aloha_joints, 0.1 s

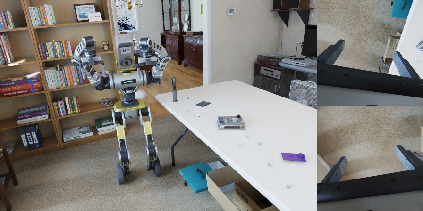R joints 149 24 -126 56 -44 115 -155, 440 -232 1219, 1 0 -100, 0 100 0, 110. L joints 133 11 -103 49 -54 115 -139, 473 106 1183, 0 0 -100, 0 100 0, 110. Torso joints 307. Base. Camera 1981 -134 1580, -91 17 -37, 22 97 -8
[2.330, 0.197, -1.803, 0.857, -0.948, 1.999, -2.432, 1.00, 2.598, 0.421, -2.192, 0.982, -0.760, 2.000, -2.697, 1.00, 0.307, 0.000, 0.000, 0.000]

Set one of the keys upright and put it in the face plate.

[2.327, 0.194, -1.804, 0.851, -0.949, 2.000, -2.435, 1.00, 2.594, 0.418, -2.193, 0.977, -0.760, 2.001, -2.700, 1.00, 0.307, -0.033, 0.000, 0.002]
